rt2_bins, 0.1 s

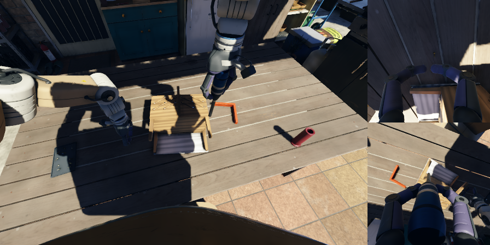R 427 -96 346, 0 0 -100, -50 87 0, 23, tips 0 -21 145, 0 19 145. L 439 247 50, 0 1 -100, 100 5 0, 7, tips 0 12 130, 0 -12 130. Base. Head 0 55. Camera 91 1 676, 57 0 -82, 0 -100 0

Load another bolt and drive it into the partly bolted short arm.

0 128 128 128 128 128 128 239 128 128 128 128 128 128 129 128 128 128 128 128 241 128 128 128 128 128 128 128 128 128 128 128
